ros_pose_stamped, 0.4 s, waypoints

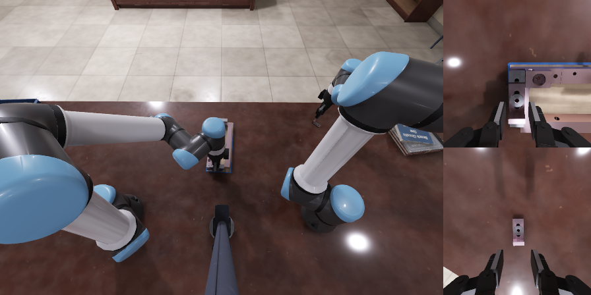R 558 -518 83, 0 0 -100, -65 76 0, 37. L 267 25 68, -1 -1 -100, 100 -6 -1, 30. Camera -94 1 847, 50 0 -87, 1 -100 0
right_pose: {position: {x: 0.5575, y: -0.5183, z: 0.0834}, orientation: {x: 0.349, y: -0.937, z: -0.001, w: 0.000}}
right_gripper: {position: 0.0366}
left_pose: {position: {x: 0.2666, y: 0.0250, z: 0.0676}, orientation: {x: 0.730, y: 0.684, z: -0.006, w: 0.003}}
left_gripper: {position: 0.0304}

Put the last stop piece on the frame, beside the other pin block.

right_pose: {position: {x: 0.5530, y: -0.5182, z: 0.0275}, orientation: {x: 0.360, y: -0.933, z: 0.000, w: -0.003}}
left_pose: {position: {x: 0.2667, y: 0.0252, z: 0.0676}, orientation: {x: 0.730, y: 0.684, z: -0.006, w: 0.003}}
